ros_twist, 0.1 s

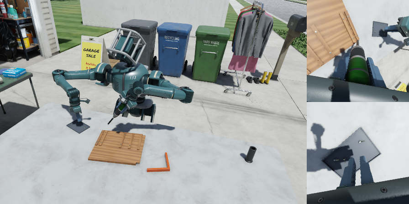R 368 -255 75, 1 6 -100, 71 70 5, 11. L 387 77 242, 0 -57 -82, -47 -73 50, 35. Base. Camera 1360 533 930, -83 -21 -51, -27 96 4

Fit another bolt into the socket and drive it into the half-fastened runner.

right_twist: {linear: {x: -0.009, y: -0.127, z: -0.071}, angular: {x: -0.15, y: -0.01, z: 0.19}}
right_gripper: {position: 0.011}
left_twist: {linear: {x: 0.000, y: 0.000, z: 0.000}, angular: {x: 0.00, y: 0.00, z: 0.00}}
left_gripper: {position: 0.000}
cmd_vel: {linear: {x: 0.000, y: 0.000}, angular: {z: 0.00}}
